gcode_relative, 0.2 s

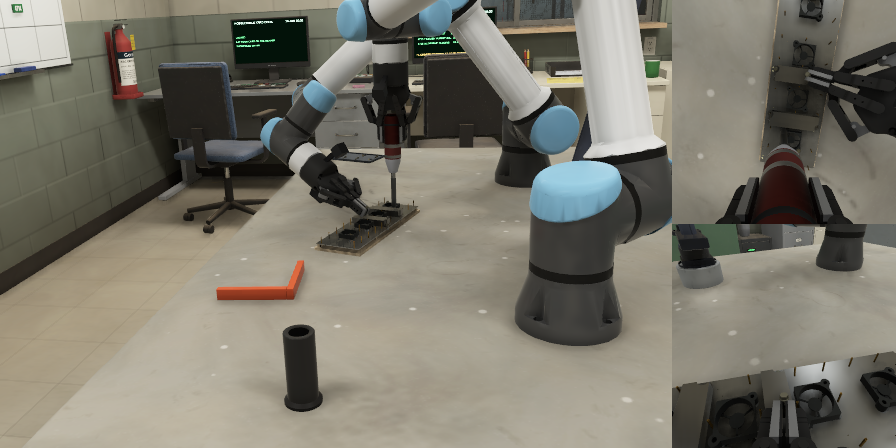R 440 -10 50, -75 43 -50, 50 87 0, 2. L 370 -80 199, 0 -1 -100, 98 -18 0, 36. Camera 209 1367 463, 19 -93 -31, -98 -18 -5

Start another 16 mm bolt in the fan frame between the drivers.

T1 G91 G1 X0.0 Y0.0 Z0.0 A0.0 B0.0 C0.0 S1.0
T2 G91 G1 X0.0 Y0.1 Z14.7 A0.0 B0.0 C0.0 S26.7
